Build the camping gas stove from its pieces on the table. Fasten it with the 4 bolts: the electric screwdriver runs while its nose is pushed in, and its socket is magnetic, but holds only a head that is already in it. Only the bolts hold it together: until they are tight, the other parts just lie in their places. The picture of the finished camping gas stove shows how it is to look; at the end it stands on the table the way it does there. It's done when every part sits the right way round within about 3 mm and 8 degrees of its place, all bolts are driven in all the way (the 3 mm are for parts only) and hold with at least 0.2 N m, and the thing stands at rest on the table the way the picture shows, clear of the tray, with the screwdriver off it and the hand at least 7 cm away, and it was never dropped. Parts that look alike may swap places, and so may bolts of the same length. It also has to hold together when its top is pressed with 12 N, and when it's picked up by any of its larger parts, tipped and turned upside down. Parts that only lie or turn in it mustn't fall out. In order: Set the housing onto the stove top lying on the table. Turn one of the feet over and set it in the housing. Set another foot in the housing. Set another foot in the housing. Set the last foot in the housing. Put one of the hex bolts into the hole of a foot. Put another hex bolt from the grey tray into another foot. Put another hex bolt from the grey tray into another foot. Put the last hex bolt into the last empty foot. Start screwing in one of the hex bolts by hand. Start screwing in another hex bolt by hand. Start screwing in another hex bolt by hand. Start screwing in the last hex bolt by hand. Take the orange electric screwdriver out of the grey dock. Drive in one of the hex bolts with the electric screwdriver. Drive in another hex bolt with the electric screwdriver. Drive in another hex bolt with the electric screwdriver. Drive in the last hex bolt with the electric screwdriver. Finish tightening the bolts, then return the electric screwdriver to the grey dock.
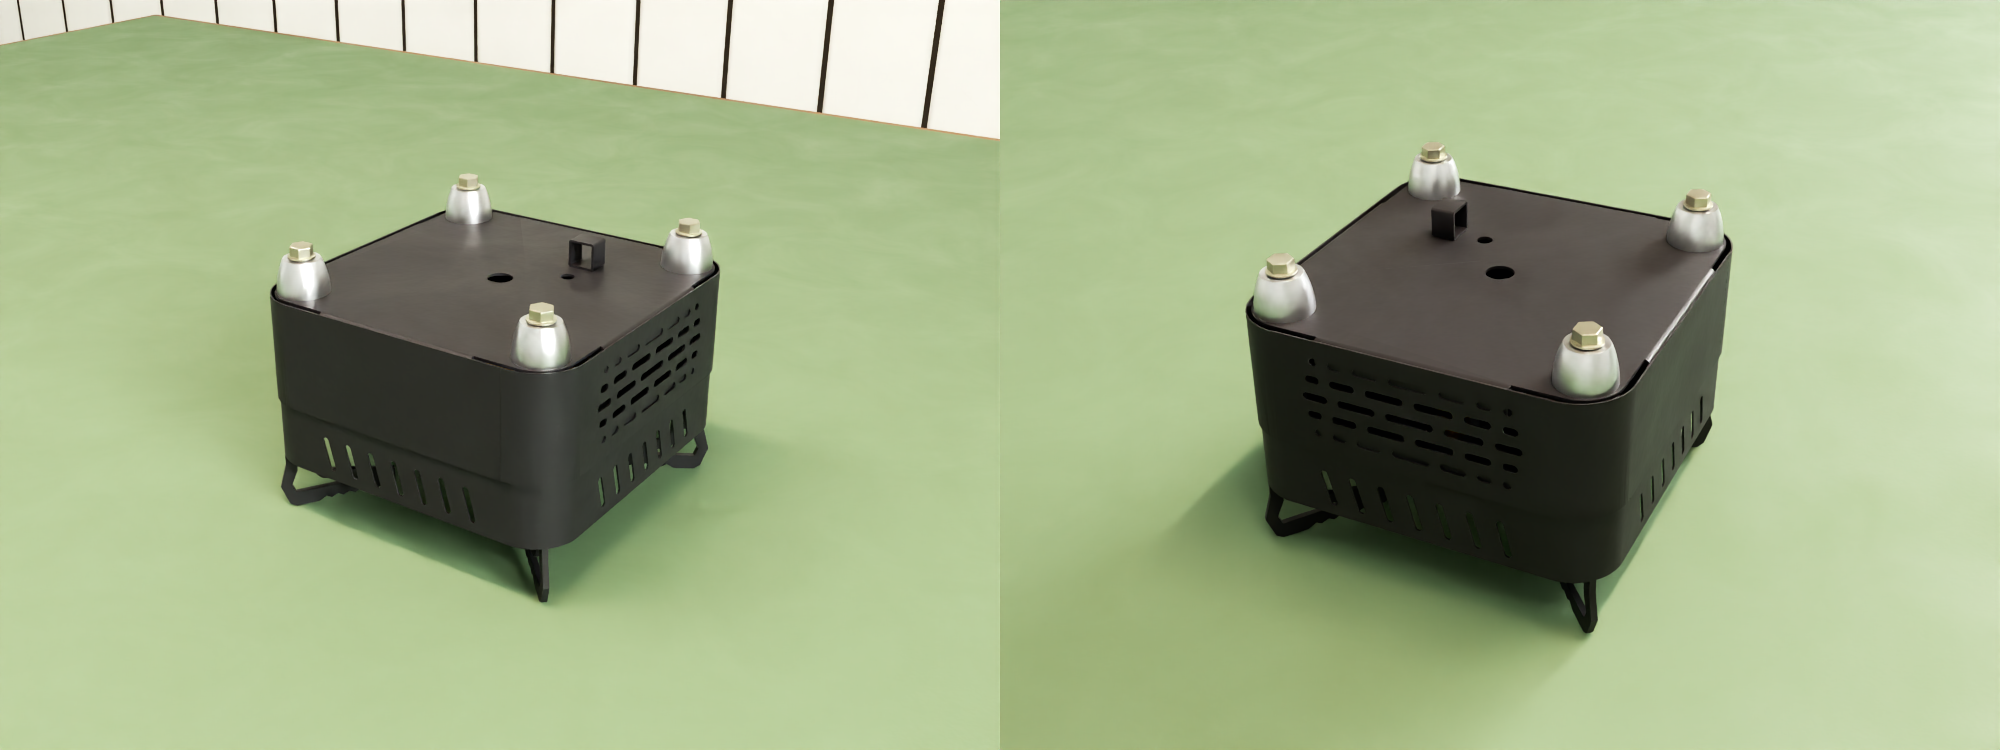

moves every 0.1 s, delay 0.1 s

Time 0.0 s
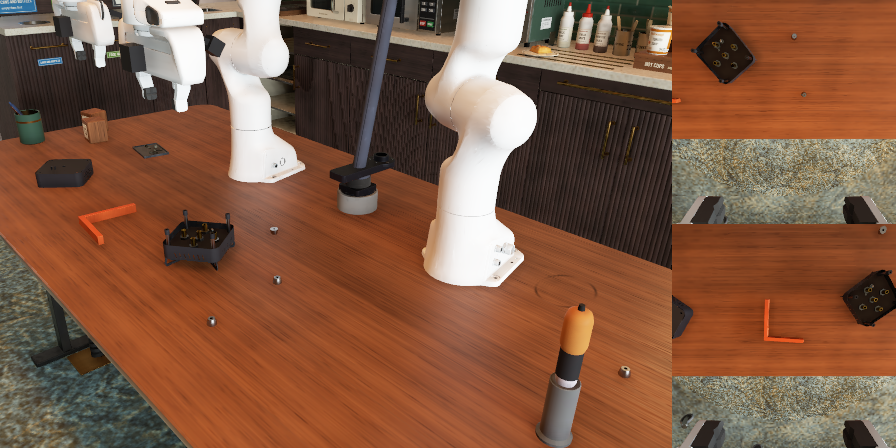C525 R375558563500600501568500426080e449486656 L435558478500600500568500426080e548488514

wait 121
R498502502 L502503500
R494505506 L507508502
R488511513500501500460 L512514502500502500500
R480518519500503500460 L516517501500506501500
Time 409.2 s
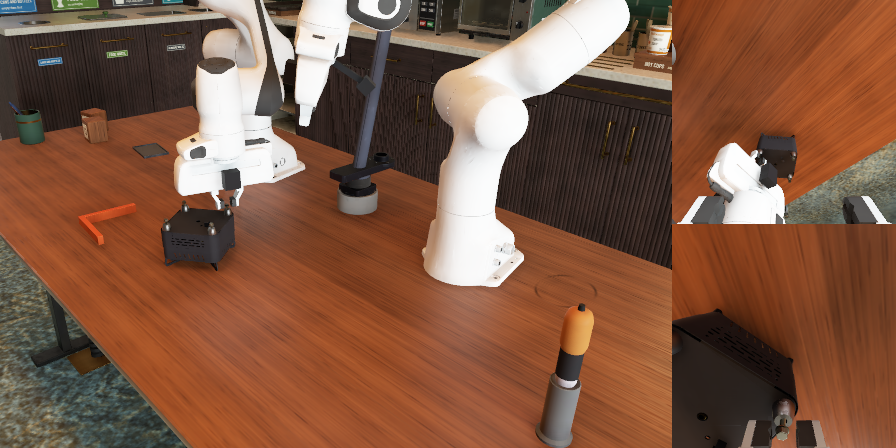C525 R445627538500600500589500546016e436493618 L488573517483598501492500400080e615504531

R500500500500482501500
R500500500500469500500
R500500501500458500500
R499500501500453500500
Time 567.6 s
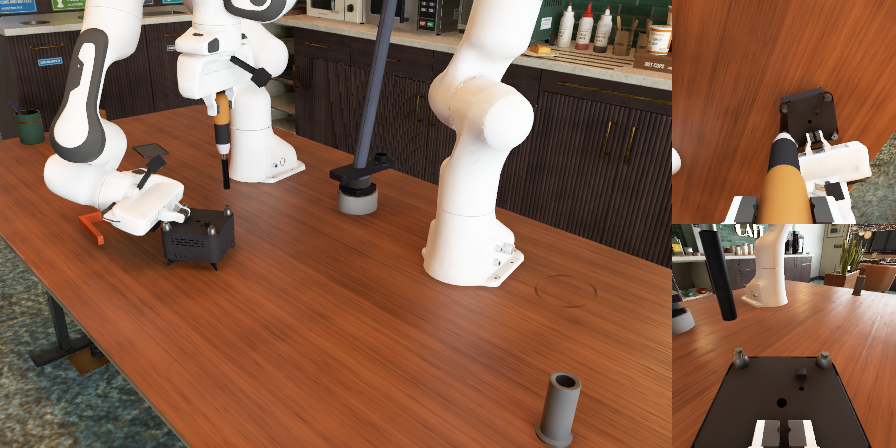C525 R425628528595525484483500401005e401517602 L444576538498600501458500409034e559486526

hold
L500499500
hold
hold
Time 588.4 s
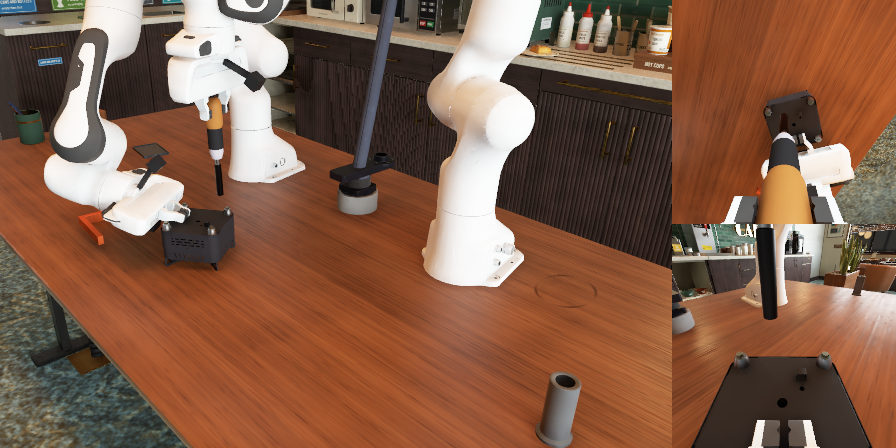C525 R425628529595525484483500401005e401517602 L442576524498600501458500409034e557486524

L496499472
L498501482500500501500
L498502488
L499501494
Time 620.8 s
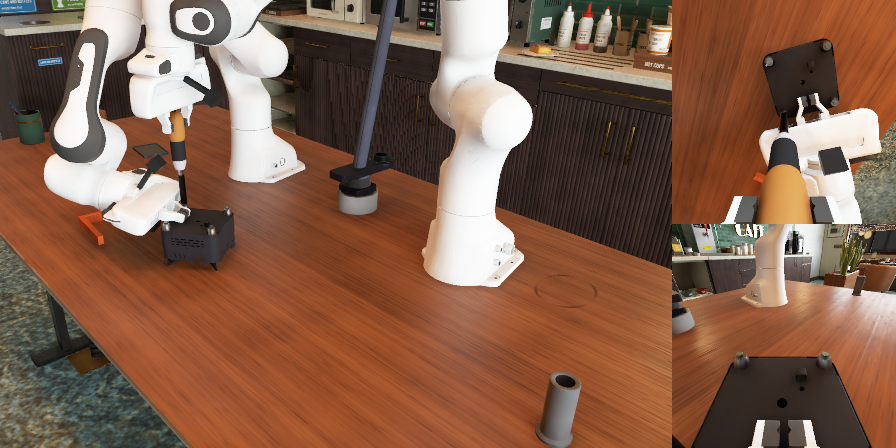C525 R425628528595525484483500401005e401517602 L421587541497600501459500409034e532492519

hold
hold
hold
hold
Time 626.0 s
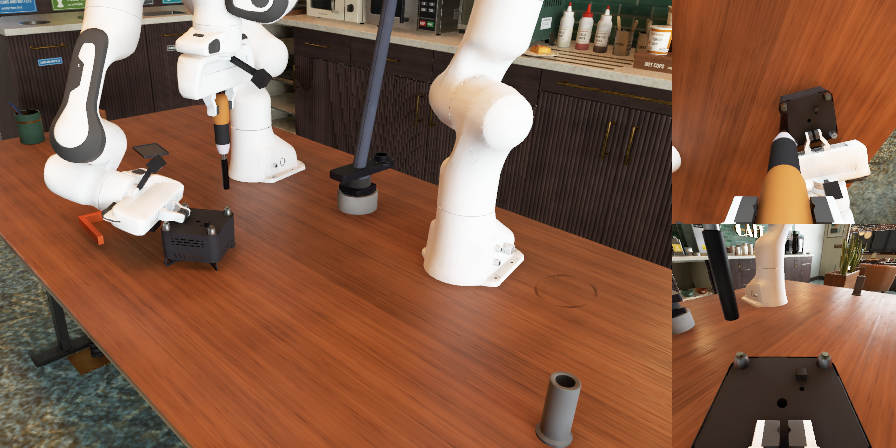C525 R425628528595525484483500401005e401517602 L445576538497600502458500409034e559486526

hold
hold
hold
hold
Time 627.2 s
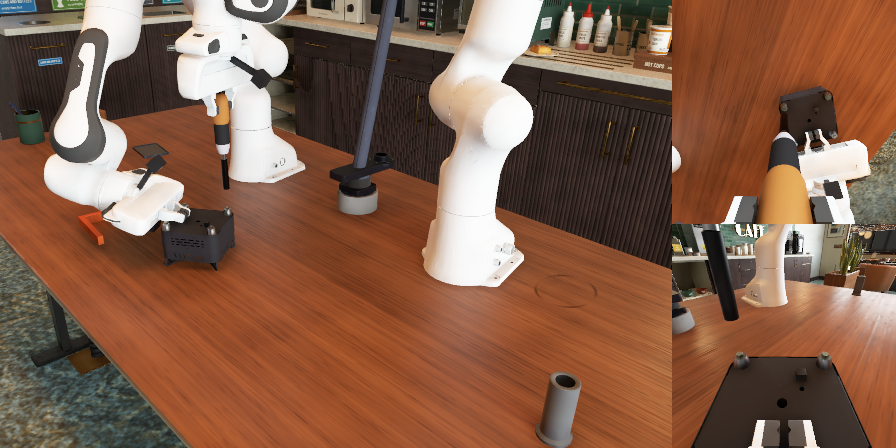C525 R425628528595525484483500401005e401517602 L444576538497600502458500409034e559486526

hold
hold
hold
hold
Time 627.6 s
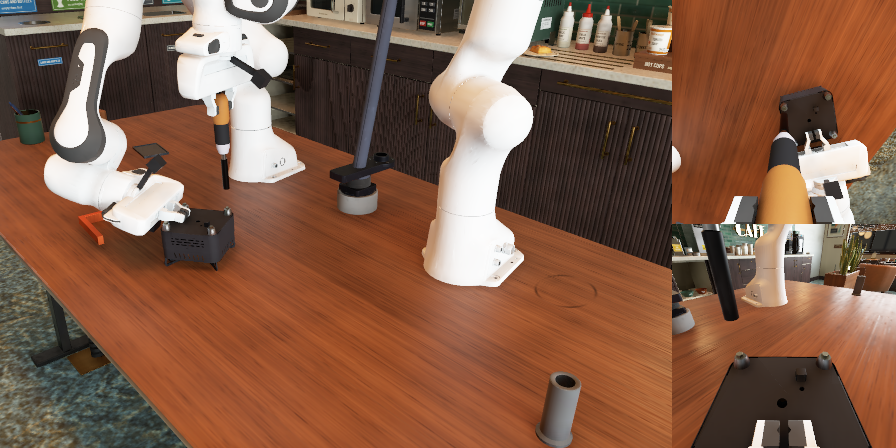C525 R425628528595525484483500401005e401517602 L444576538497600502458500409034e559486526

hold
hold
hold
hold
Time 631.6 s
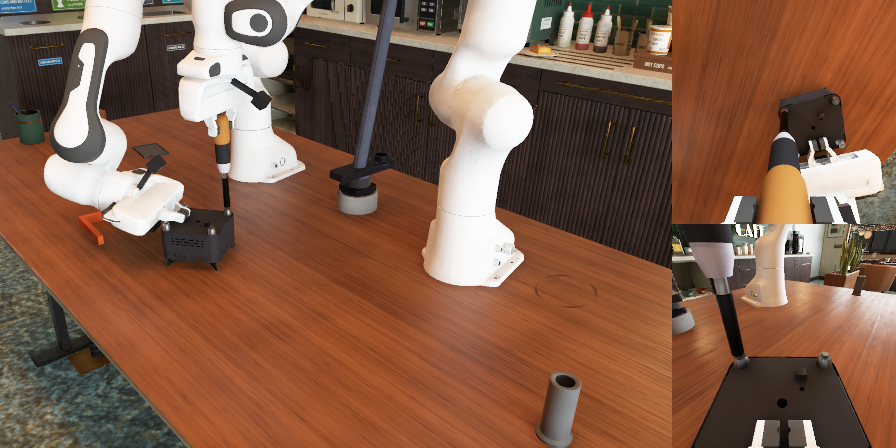C525 R425628528595525484483500401005e401517602 L444586538497600502458500409034e554487525

L500500500
hold
hold
hold
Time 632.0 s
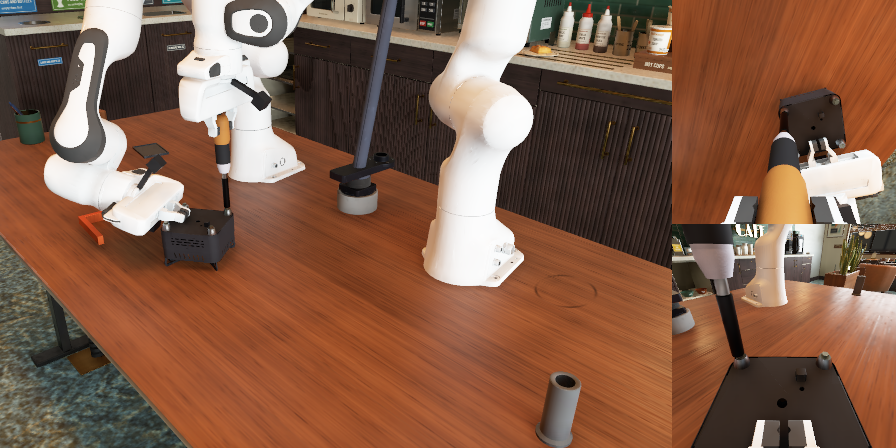C525 R425628528595525484483500401005e401517602 L444587538497600502458500409034e554487525

hold
hold
hold
L500498500
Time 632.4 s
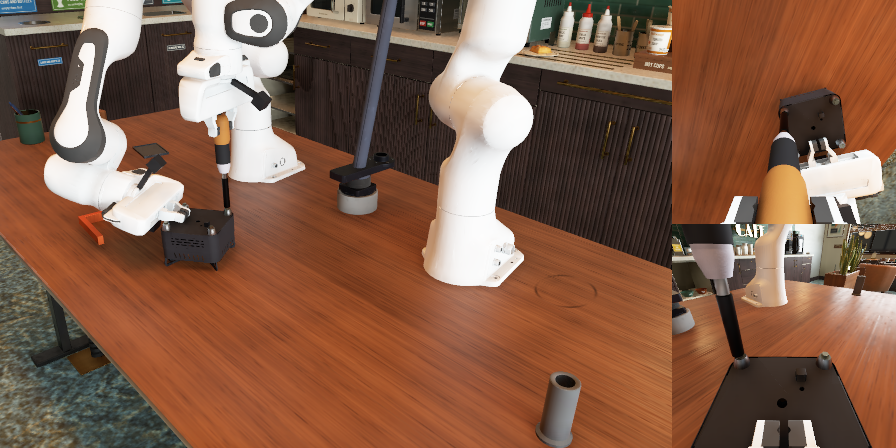C525 R425628528595525484483500401005e401517602 L444587538497600502458500409034e554487525

L500496499
L500496499
L500497499
hold
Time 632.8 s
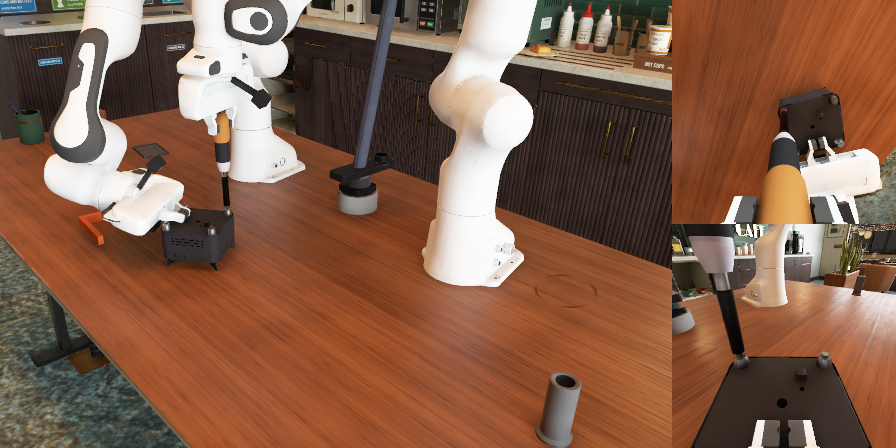C525 R425628528595525484483500401005e401517602 L444586538497600502458500409034e555487525

hold
hold
hold
hold
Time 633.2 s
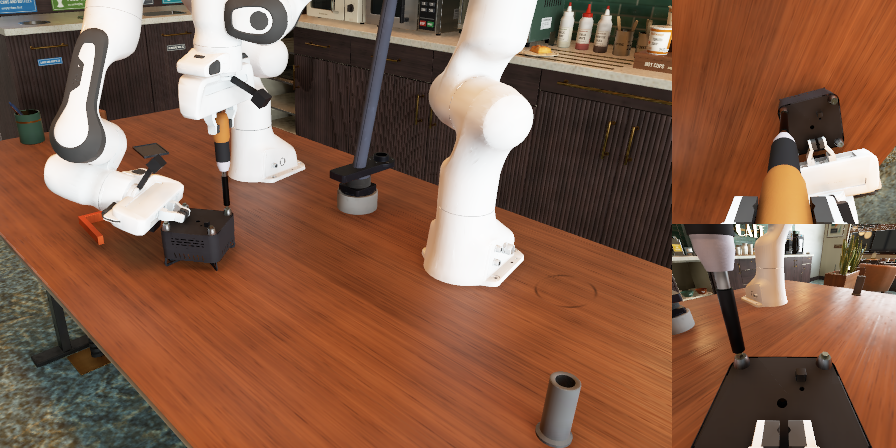C525 R425628528595525484483500401005e401517602 L444585538497600502458500409034e555487525

hold
hold
hold
L500500500
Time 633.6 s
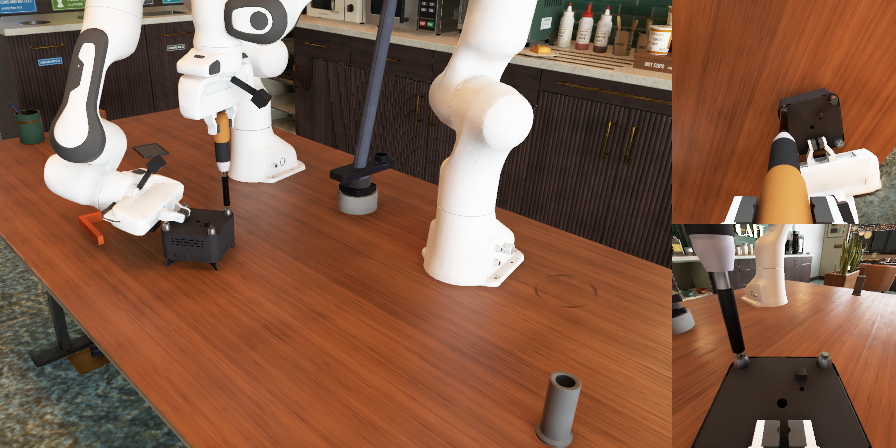C525 R425628528595525484483500401005e401517602 L444585538497600502458500409034e555487525

L500502500
L500505500
L500506500
L500506500
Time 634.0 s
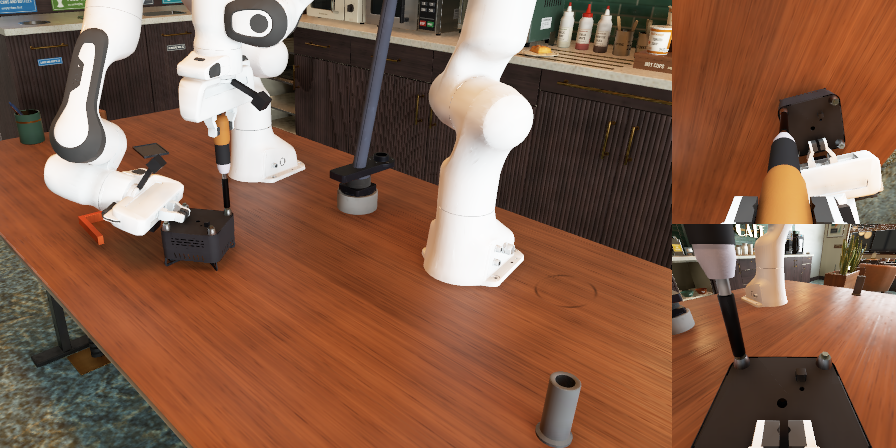C525 R425628528595525484483500401005e401517602 L444587538497600502458500409034e554487525

L500507500
L500507500
hold
hold
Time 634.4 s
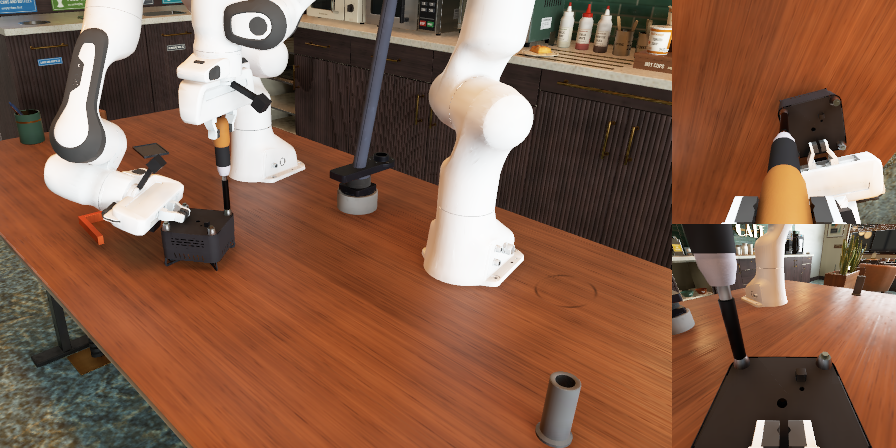C525 R425628528595525484483500401005e401517602 L444588538497600502459500409034e553487525

L500505499
L500506500
hold
L501506500
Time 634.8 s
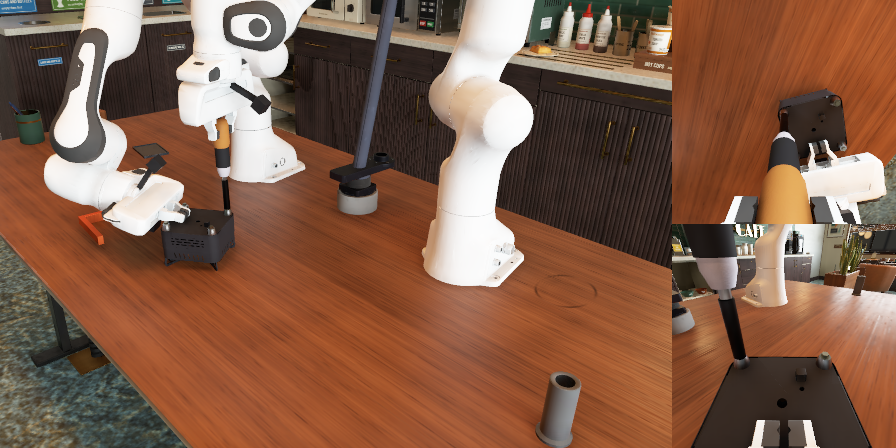C525 R425628528595525484483500401005e401517602 L444588538497600502458500409034e553487525

L501507499
hold
hold
hold
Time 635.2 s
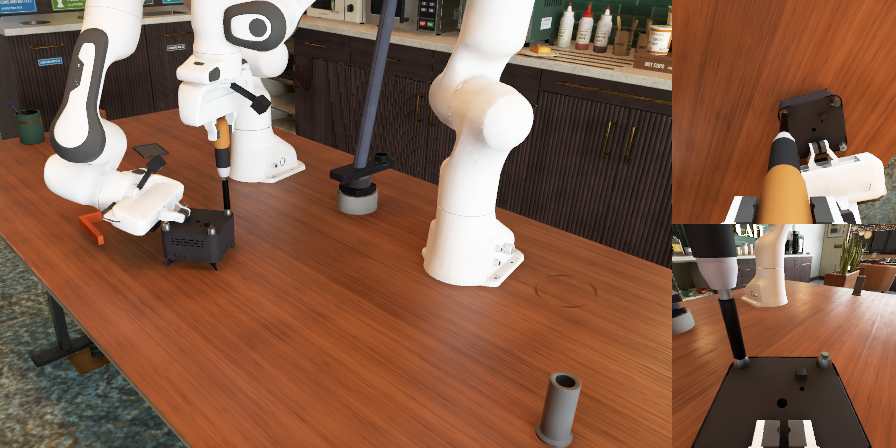C525 R425628528595525484483500401005e401517602 L444588538497600502458501409034e553487525

hold
hold
hold
hold
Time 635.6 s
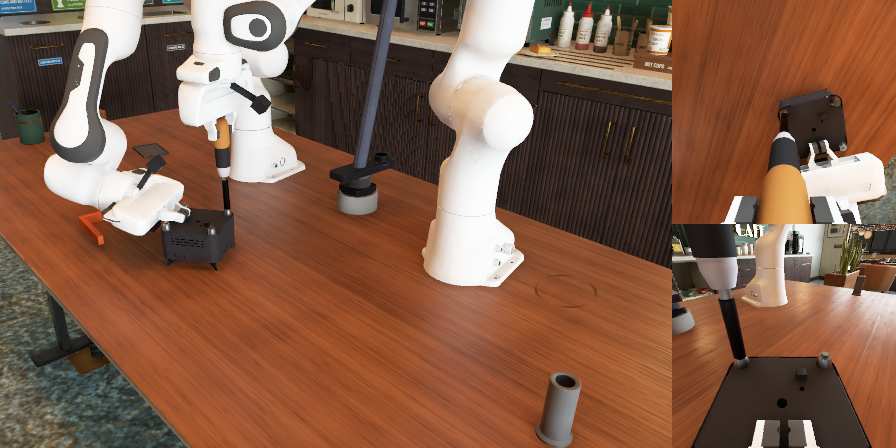C525 R425628528595525484483500401005e401517602 L444588538497600502458501409034e553487525

hold
hold
hold
hold
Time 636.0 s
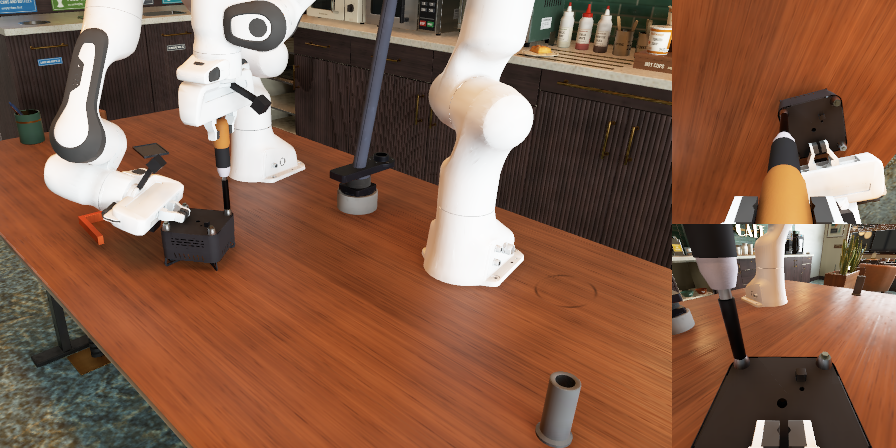C525 R425628528595525484483500401005e401517602 L444588538497600502458501409034e553487525

hold
hold
hold
hold
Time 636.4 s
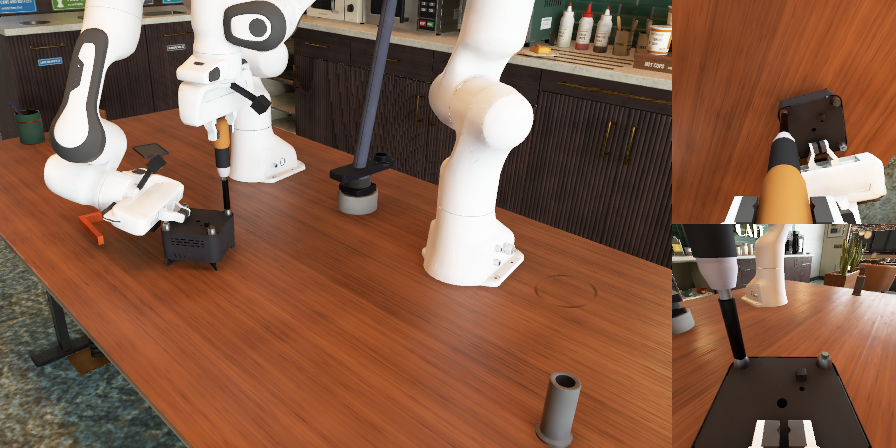C525 R425628528595525484483500401005e401517602 L444588538497600502458501409034e553487525

hold
hold
hold
hold
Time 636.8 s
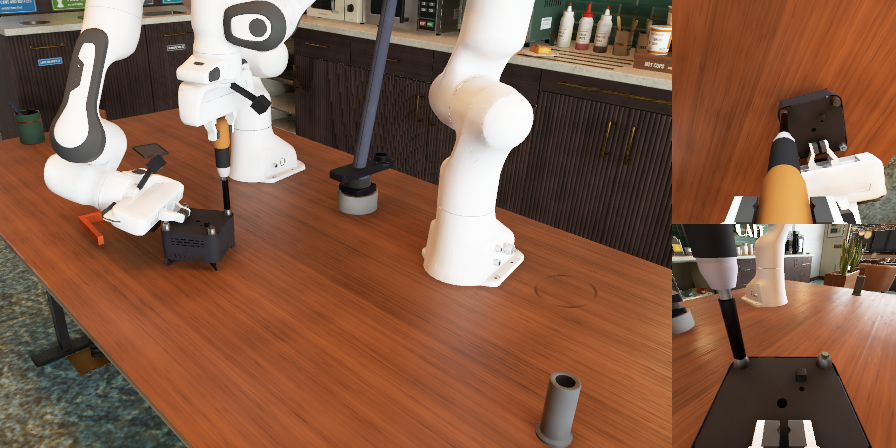C525 R425628528595525484483500401005e401517602 L444588538497600502458501409034e553487525

hold
hold
hold
hold
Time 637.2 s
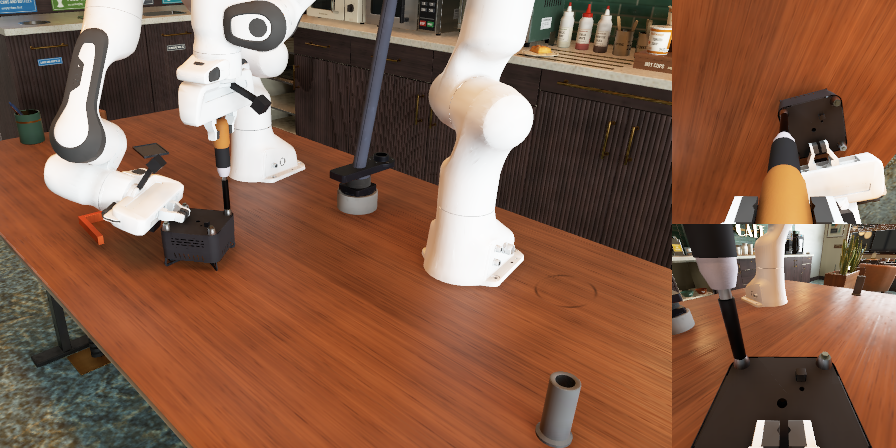C525 R425628528595525484483500401005e401517602 L444588538497600502458501409034e553487525

hold
hold
hold
hold
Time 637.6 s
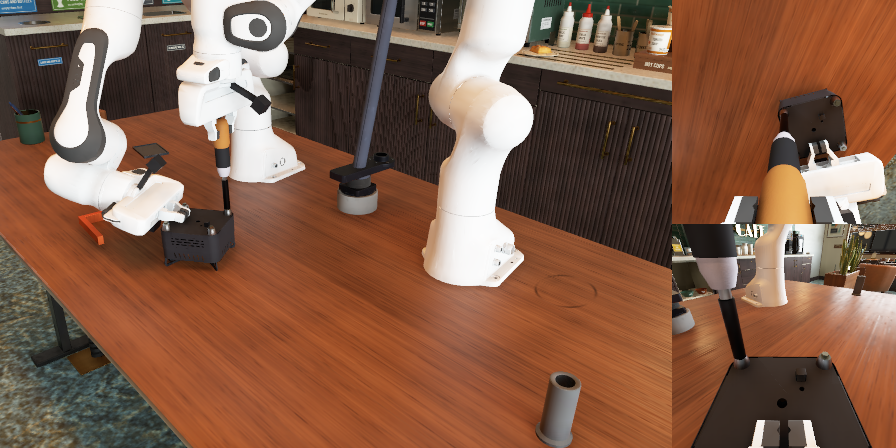C525 R425628528595525484483500401005e401517602 L444588538497600502458501409034e553487525

hold
hold
hold
hold
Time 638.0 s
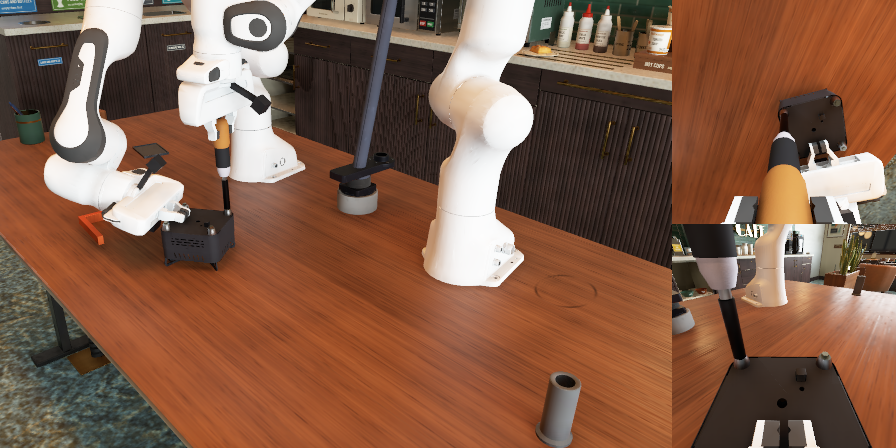C525 R425628528595525484483500401005e401517602 L444588538497600502458501409034e553487525

hold
hold
hold
hold
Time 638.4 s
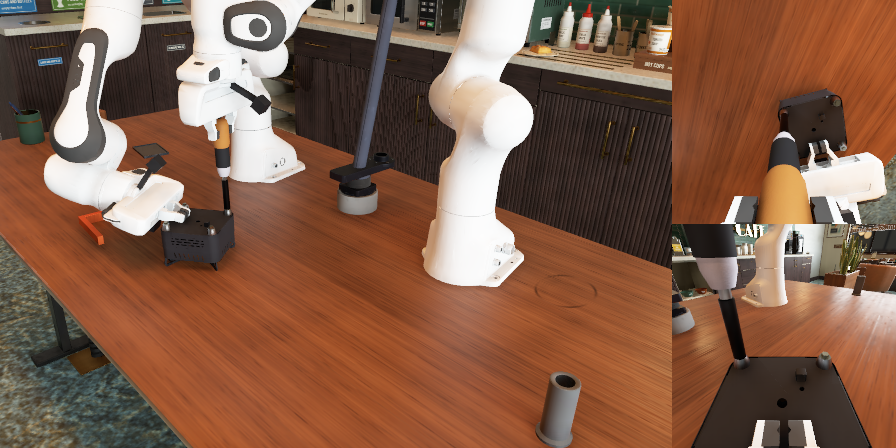C525 R425628528595525484483500401005e401517602 L444588538497600502458501409034e553487525

hold
hold
hold
hold
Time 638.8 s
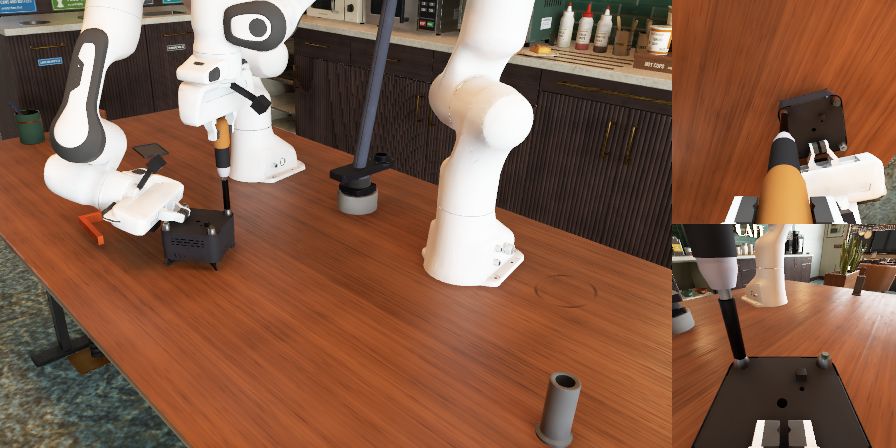C525 R425628528595525484483500401005e401517602 L444588538497600502458501409034e553487525

L501506500
L502503500
L502499500
L501493499
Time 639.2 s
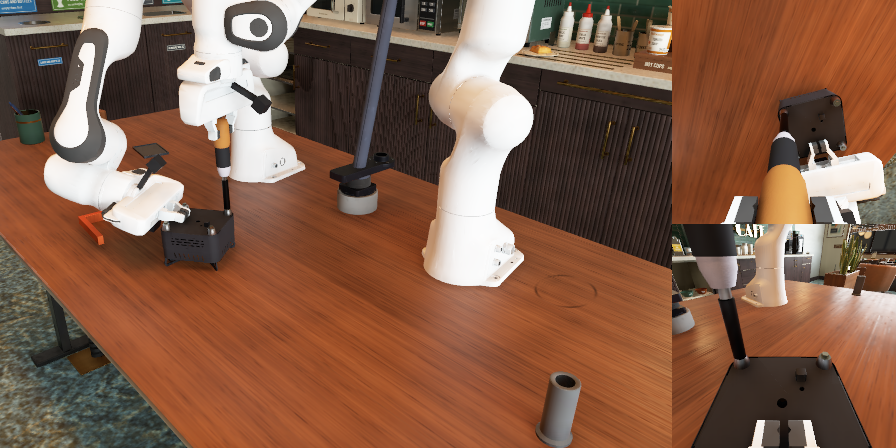C525 R425628528595525484483500401005e401517602 L444588538496600502458500409034e554487525

L500487499
L500480500
L499478501
L500483500
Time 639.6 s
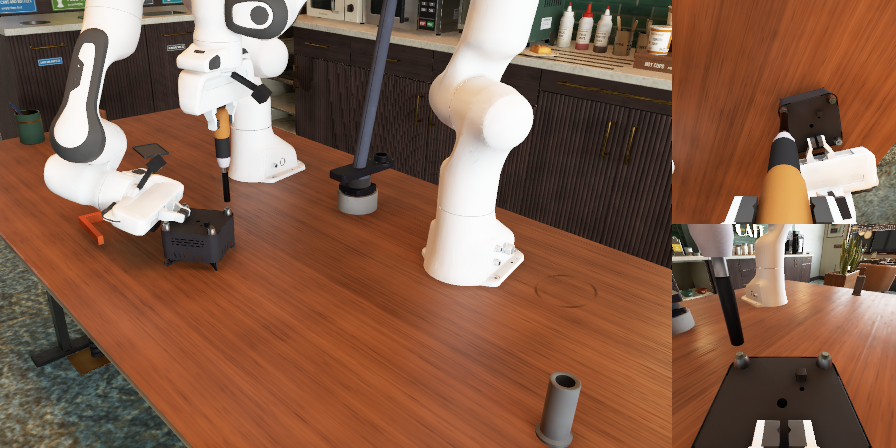C525 R425628528595525484483500401005e401517602 L444582538496600502458500409034e556486525

L500490499
L500495500
L500498500
hold
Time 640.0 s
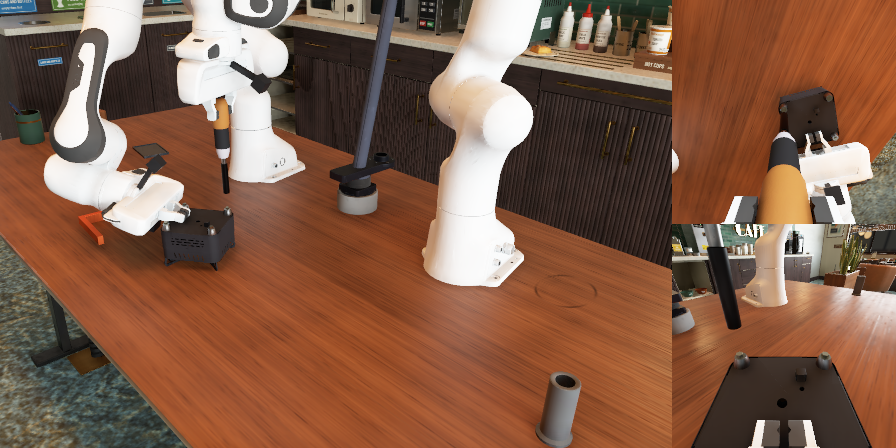C525 R425628528595525484483500401005e401517602 L444578537497600502458500409034e558486526

hold
hold
hold
hold
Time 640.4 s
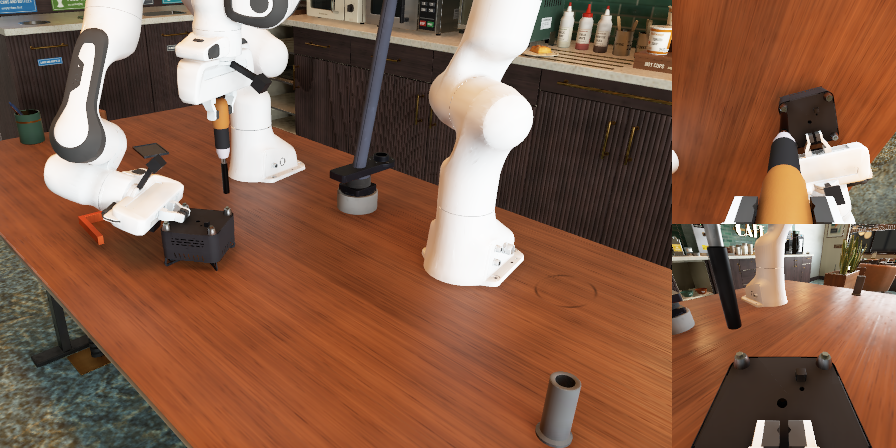C525 R425628528595525484483500401005e401517602 L444578537497600502458500409034e558486526

hold
hold
hold
hold
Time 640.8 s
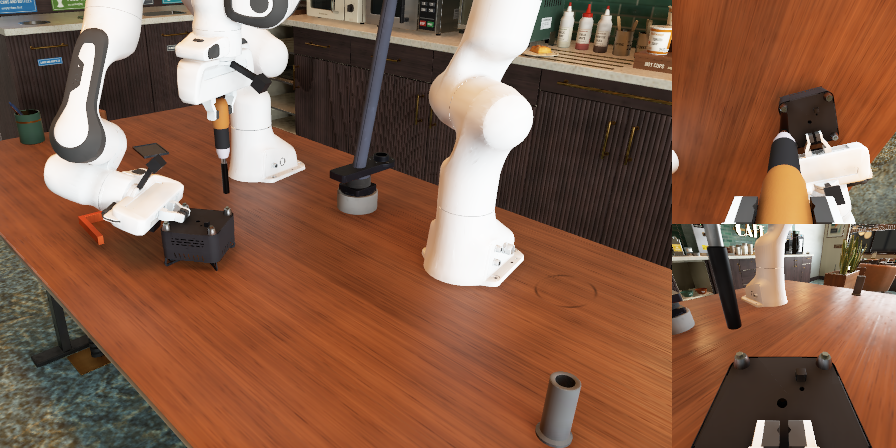C525 R425628528595525484483500401005e401517602 L444578537497600502458500409034e558486526

hold
hold
hold
hold
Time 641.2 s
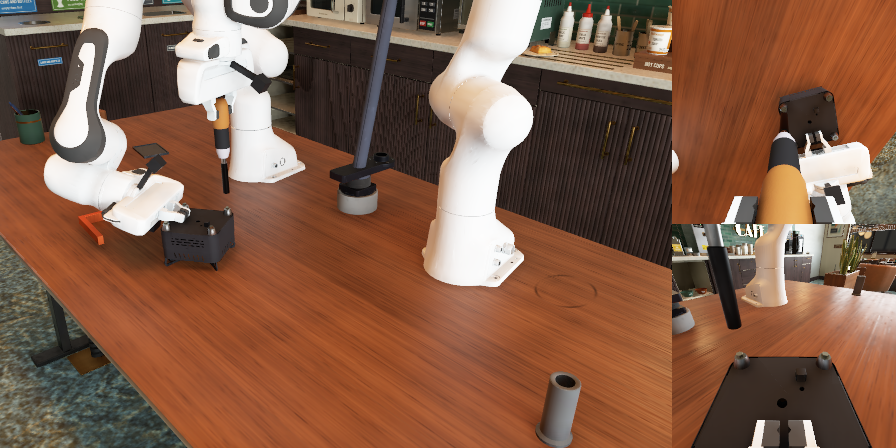C525 R425628528595525484483500401005e401517602 L444578537497600502458500409034e558486526

hold
hold
hold
hold
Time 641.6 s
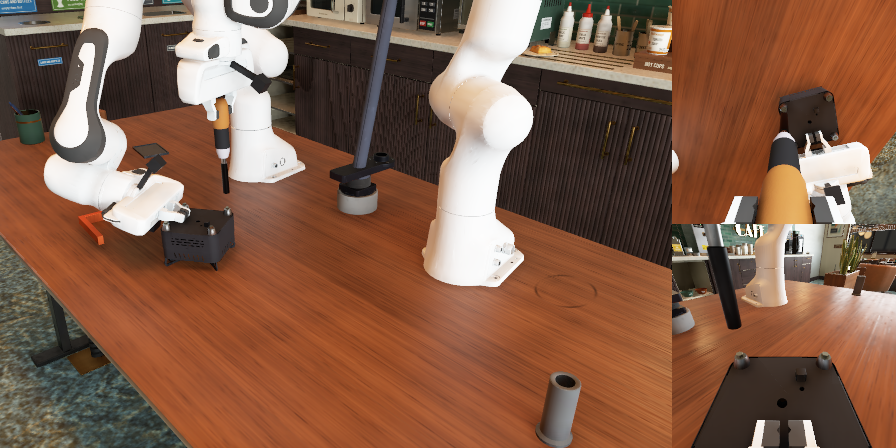C525 R425628528595525484483500401005e401517602 L444578537497600502458500409034e558486526

hold
hold
hold
hold
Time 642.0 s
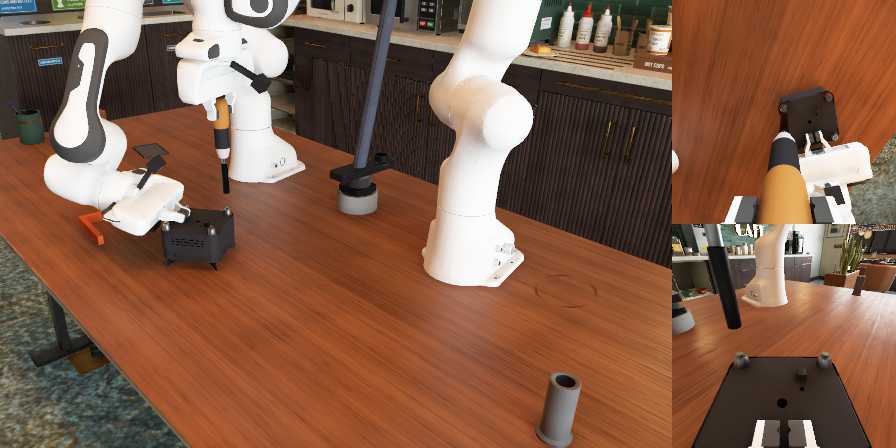C525 R425628528595525484483500401005e401517602 L444578537497600502458500409034e558486526

hold
hold
hold
hold
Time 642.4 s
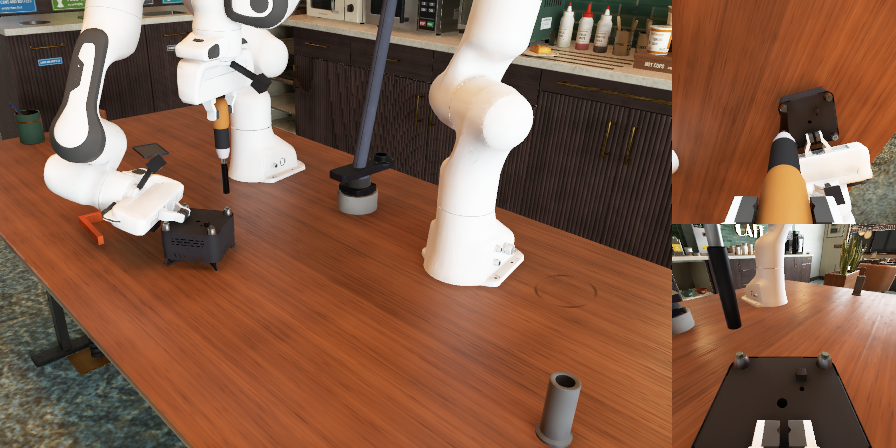C525 R425628528595525484483500401005e401517602 L444578537497600502458500409034e558486526

hold
hold
hold
hold
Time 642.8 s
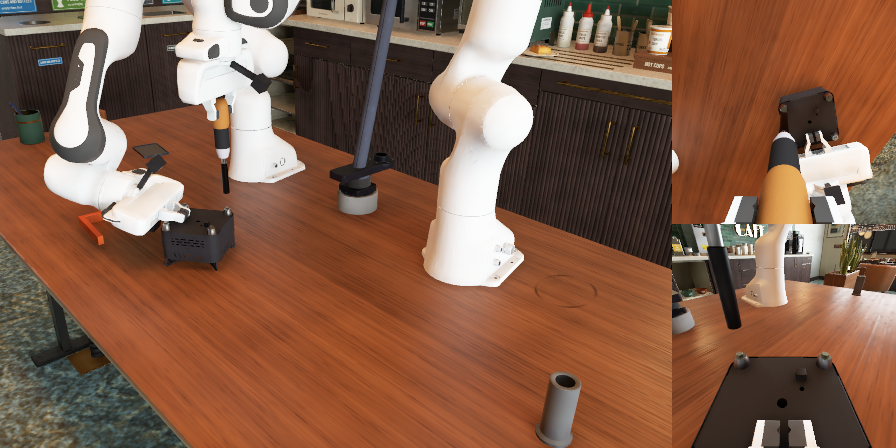C525 R425628528595525484483500401005e401517602 L444578537497600502458500409034e558486526

hold
hold
hold
hold
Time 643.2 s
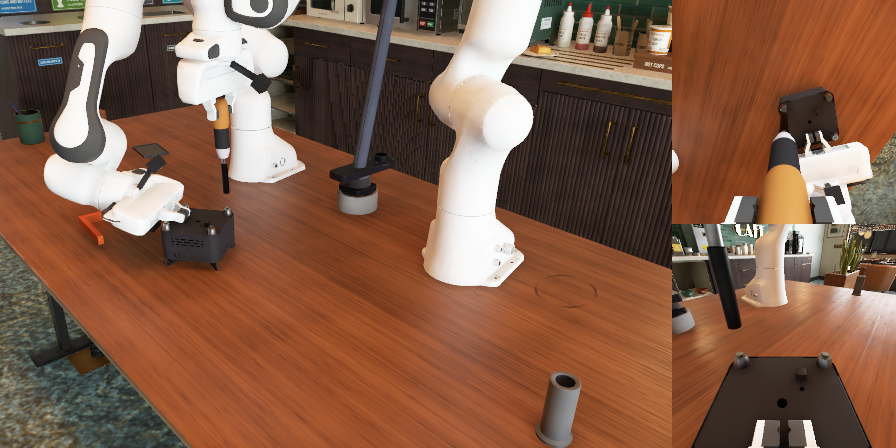C525 R425628528595525484483500401005e401517602 L444578537497600502458500409034e558486526

hold
hold
hold
hold
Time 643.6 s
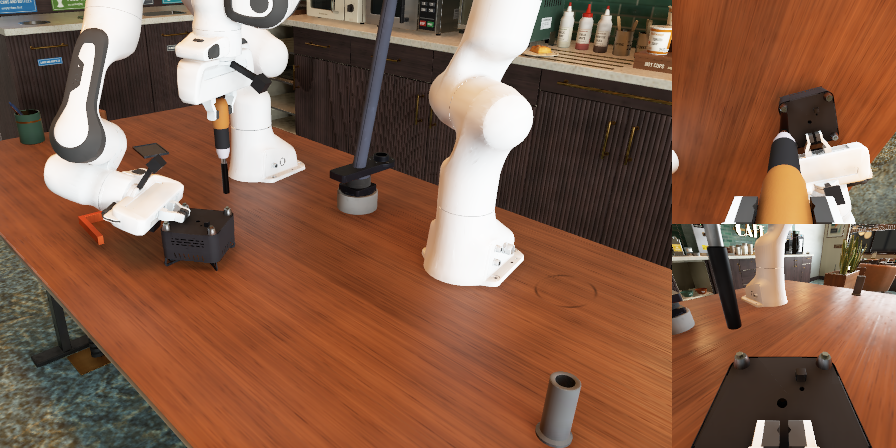C525 R425628528595525484483500401005e401517602 L444578537497600502458500409034e558486526

hold
hold
hold
hold
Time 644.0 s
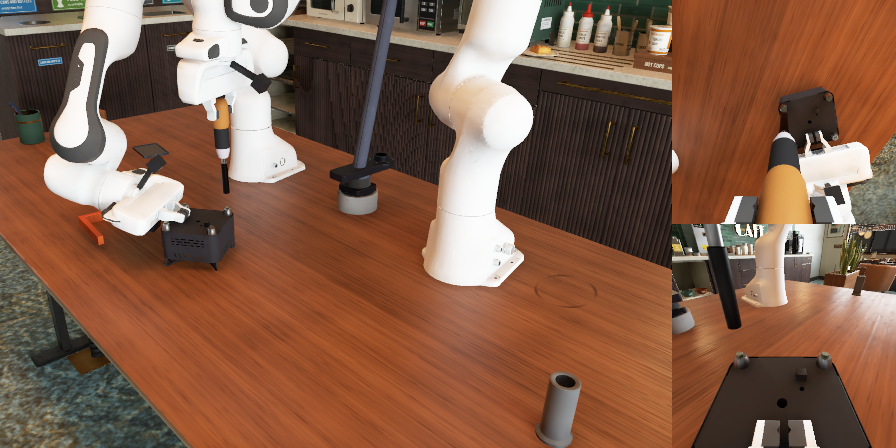C525 R425628528595525484483500401005e401517602 L444578537497600502458500409034e558486526

hold
hold
hold
hold
